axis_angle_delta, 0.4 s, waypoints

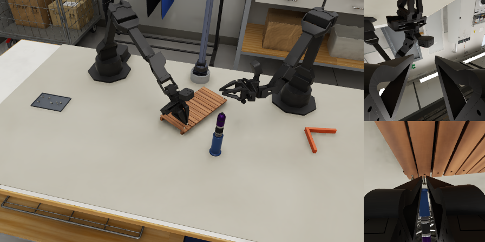R 384 3 44, 26 54 -80, -86 50 5, 6. L 333 134 196, 34 -94 1, 91 33 26, 36. Camera 1261 138 887, -72 -12 -69, -21 98 4

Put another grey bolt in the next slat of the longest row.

right position: 0.2 -0.1 -0.4; rotation: 0.00 0.32 -0.95 0.3; gripper: 0.2
left position: 0.0 0.0 0.0; rotation: -0.59 -0.48 -0.65 0.1
